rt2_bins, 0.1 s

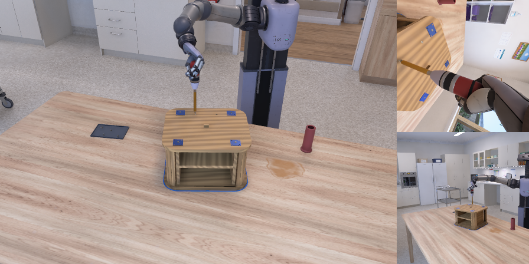R 617 -500 364, 61 -44 -66, 57 82 -1, 0, tips 16 44 99, 17 47 106, 4 37 100, -11 40 102. Base. Camera 1776 -608 912, -82 10 -56, 12 99 1

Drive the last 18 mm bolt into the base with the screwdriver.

0 127 128 127 128 128 128 255 128 128 128 128 128 128 128 128 128 128 128 128 128 128 128
